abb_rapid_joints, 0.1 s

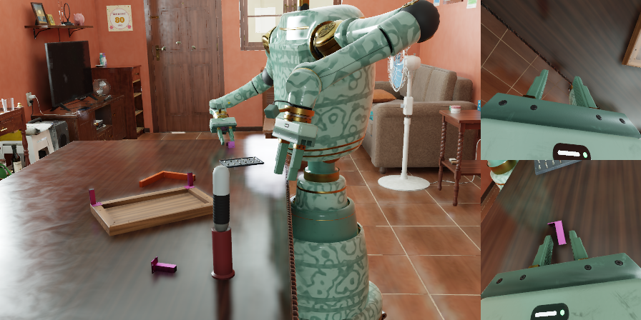R joints -25 57 15 75 148 -109 90, 226 -466 19, 1 79 -61, 100 0 1, 33. L joints 55 107 -72 120 97 -59 45, 334 521 162, 25 5 -97, 18 -98 0, 50. Torso joints 320. Base. Camera 723 1548 483, -26 -93 -26, -96 27 -3
T_ROB_R: MoveAbsJ [-25.4,56.8,14.9,75.5,148.0,-109.2,90.1], vmax, fine, tool0;
T_ROB_R: g_MoveTo 33.2;
T_ROB_L: MoveAbsJ [55.2,107.5,-72.5,119.8,96.6,-59.0,44.7], vmax, fine, tool0;
T_ROB_L: g_MoveTo 49.6;
Set_torso [319.8];
Set_base [0.0,0.0,0.0];

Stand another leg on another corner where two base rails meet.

T_ROB_R: MoveAbsJ [-25.3,57.0,14.6,75.6,147.8,-109.0,90.5], vmax, fine, tool0;
T_ROB_R: g_MoveTo 0.2;
Set_base [0.0,-0.1,0.0];
